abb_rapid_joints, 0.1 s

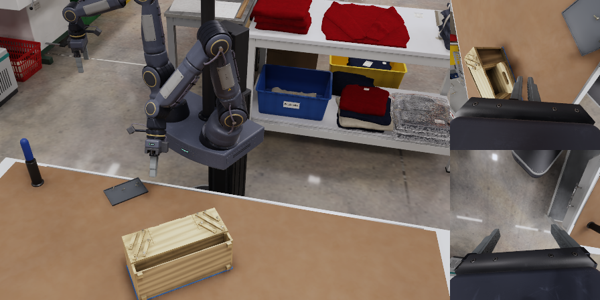R joints 81 -11 28 102 -7 72 -7, 234 -488 312, 0 0 -100, 71 71 0, 110. L joints -40 26 -15 127 110 -42 27, 422 155 183, 44 29 -85, -68 -50 -53, 10. Torso joints 506. Base. Camera 1134 1081 1186, -60 -51 -62, -66 75 2
T_ROB_R: MoveAbsJ [81.4,-11.2,28.0,101.6,-7.0,72.4,-6.8], vmax, fine, tool0;
T_ROB_R: g_MoveTo 109.8;
T_ROB_L: MoveAbsJ [-39.6,25.9,-15.1,126.5,110.3,-41.6,27.2], vmax, fine, tool0;
T_ROB_L: g_MoveTo 10.1;
Set_torso [506.2];
Set_base [0.0,0.0,0.0];

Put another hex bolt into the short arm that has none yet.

T_ROB_R: g_MoveTo 110.0;
T_ROB_L: MoveAbsJ [-45.7,32.6,-15.1,126.0,104.9,-38.3,53.7], vmax, fine, tool0;
Set_base [0.0,0.1,0.0];
